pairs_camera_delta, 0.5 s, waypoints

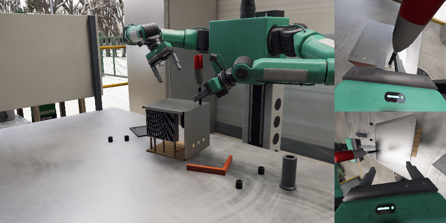R 7 -158 1245, 40 88 -24, -76 47 44, 90. L 118 -53 1148, -68 45 58, 55 -22 81, 24. Camera 438, -3 -97 -24

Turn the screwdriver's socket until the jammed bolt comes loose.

R: position x=+1 y=-1 z=+0 rotation rx=+0.0 ry=+0.0 rz=+0.1 | L: position x=+2 y=+0 z=+1 rotation rx=+0.8 ry=+10.1 rz=+2.1
